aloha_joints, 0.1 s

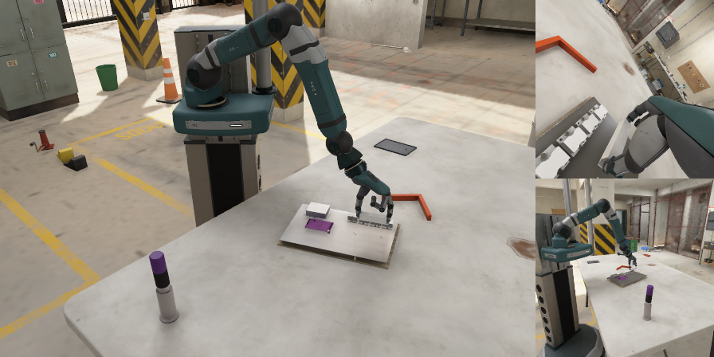R joints -62 55 103 -15 -15, 325 520 83, 14 -5 -99, 28 96 -1, 46, tips 15 6 125, 15 89 126, 6 45 63. Torso joints 716. Base. Camera 1451 352 815, -87 -10 -48, -10 99 -4
[-1.088, 0.956, 1.790, -0.259, -0.254, 0.48, 0.015, 0.006, 0.125, 0.015, 0.089, 0.126, 0.006, 0.045, 0.063, 0.716, 0.000, 0.000, 0.000]

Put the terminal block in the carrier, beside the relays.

[-1.054, 1.004, 1.776, -0.291, -0.267, 0.33, 0.015, 0.013, 0.125, 0.016, 0.083, 0.126, 0.006, 0.045, 0.063, 0.716, 0.000, 0.000, 0.000]
